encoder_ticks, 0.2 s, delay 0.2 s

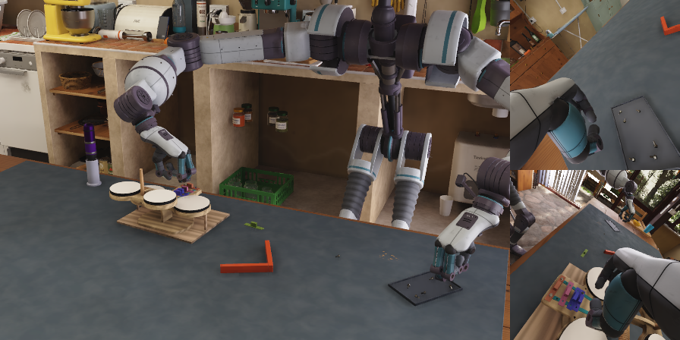R joints 104 70 -84 87 122 -71 -79, 679 -440 878, 0 0 -100, 5 100 0, 11, tips 24 36 133, 26 81 135, 9 54 92. L joints 72 59 -46 96 66 -56 3, 781 362 830, 0 0 -100, -91 42 0, 0, tips 24 -44 134, 27 -72 136, 9 -54 93. Torso joints 418. Base. Camera 2017 472 1547, -84 -41 -37, -44 90 0
3229,2843,1087,3035,3436,1236,1145,11,24,36,133,26,81,135,9,54,92,2866,2715,1521,3142,2800,1406,2084,0,24,-44,134,27,-72,136,9,-54,93,418,0,0,2048

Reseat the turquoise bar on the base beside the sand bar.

3223,2853,1088,3048,3435,1242,1145,12,25,35,134,26,81,135,9,54,92,2865,2716,1521,3142,2800,1406,2084,0,24,-44,134,27,-72,136,9,-54,93,418,0,0,2048
